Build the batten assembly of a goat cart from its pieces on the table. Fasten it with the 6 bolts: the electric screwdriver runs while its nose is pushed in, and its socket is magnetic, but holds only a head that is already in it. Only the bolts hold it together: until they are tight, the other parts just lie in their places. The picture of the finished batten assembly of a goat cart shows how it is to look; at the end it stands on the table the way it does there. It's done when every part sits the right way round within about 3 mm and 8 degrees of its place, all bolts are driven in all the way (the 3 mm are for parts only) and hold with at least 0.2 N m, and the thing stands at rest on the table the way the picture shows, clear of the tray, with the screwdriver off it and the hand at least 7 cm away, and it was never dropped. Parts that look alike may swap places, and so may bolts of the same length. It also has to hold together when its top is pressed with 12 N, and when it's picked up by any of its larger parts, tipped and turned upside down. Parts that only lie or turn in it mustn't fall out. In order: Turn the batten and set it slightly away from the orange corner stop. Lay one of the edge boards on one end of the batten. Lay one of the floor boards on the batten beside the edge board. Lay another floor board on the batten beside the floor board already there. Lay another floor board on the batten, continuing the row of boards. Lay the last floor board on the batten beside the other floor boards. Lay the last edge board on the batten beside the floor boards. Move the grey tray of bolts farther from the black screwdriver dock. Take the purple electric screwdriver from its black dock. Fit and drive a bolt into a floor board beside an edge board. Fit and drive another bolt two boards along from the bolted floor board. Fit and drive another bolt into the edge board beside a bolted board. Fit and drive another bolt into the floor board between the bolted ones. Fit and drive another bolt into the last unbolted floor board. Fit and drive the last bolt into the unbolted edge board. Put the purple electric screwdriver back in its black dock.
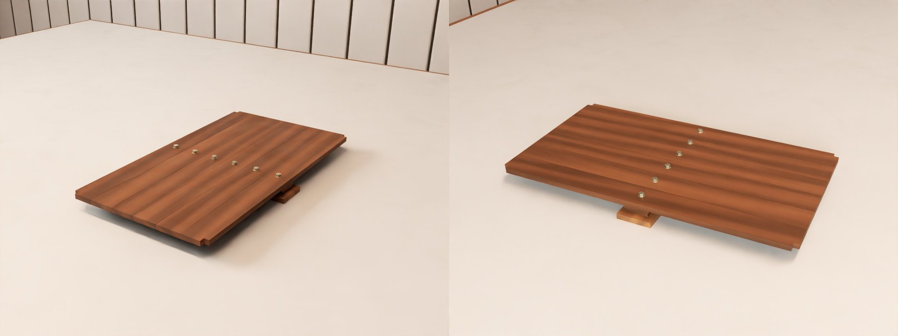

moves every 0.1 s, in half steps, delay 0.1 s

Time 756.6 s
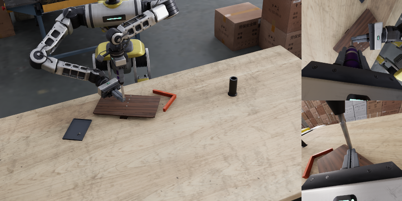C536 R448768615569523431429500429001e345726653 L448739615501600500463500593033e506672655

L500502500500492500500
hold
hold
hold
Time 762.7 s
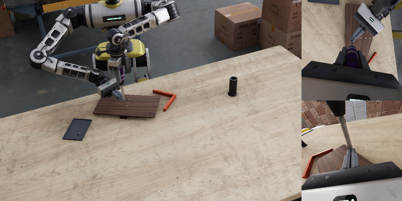C536 R448768615569523431429500429004e344726653 L448739615501600500534500594033e507676654

hold
hold
R500504500501500502500 L501502502
R501518502508500508500 L499516502
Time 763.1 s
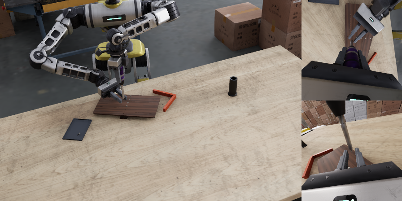C536 R448769615569524431429500429022e345726653 L448739615500600500534500594033e508676654

R501532502517500516500 L499532502
R500542500523500523500 L500542500e498516494
R500546500523500525500 L499544498
R501534502517500518500 L500532500
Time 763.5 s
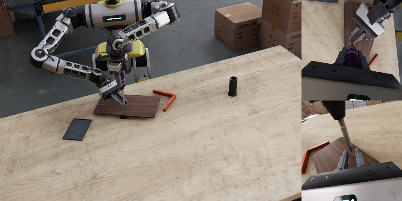C536 R448777615564544436429500429022e349721649 L448748615501600500534500594033e507680653

R501522502511500511500 L501518502
R500512500 L500510500
R500508500 L500508500
R500508500
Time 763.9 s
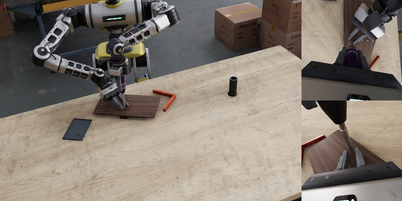C536 R448781615561550439429500429022e351719647 L448752615501600500534500594033e507682652

R500506500
hold
hold
R498504501
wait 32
L500500500
L500504500
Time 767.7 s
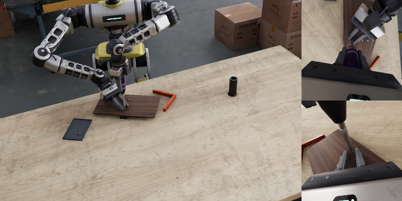C536 R448781615561550439429500429022e351720647 L448752615501600500534500594033e507682652

L502508499
L502508499
L500506500
L500504500
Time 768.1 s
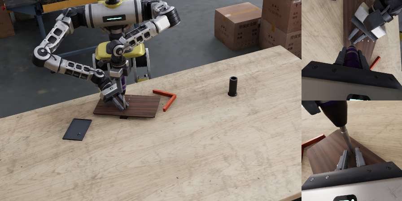C536 R448781615561550439429500429022e351720647 L448753615500600500534500594033e507683652

L500504500
L501502498
hold
L502500499
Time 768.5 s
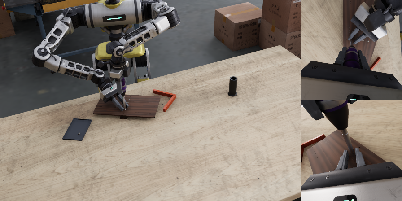C536 R448781615561550439429500429022e351720647 L448754615500600500534500594033e508683652

hold
L501498502
hold
L499498502
